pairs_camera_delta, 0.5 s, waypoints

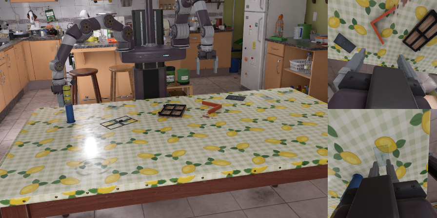R -582 -27 1784, 4 94 33, 2 -33 94, 24. L 248 -219 1803, 3 94 33, -98 9 -17, 94. Base. Camera 602, -3 -94 -33

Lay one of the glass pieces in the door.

R: position x=+0 y=+40 z=+15 rotation rx=+0.4 ry=+0.1 rz=+0.7 | L: position x=+0 y=+1 z=+0 rotation rx=+0.0 ry=+0.0 rz=+0.1
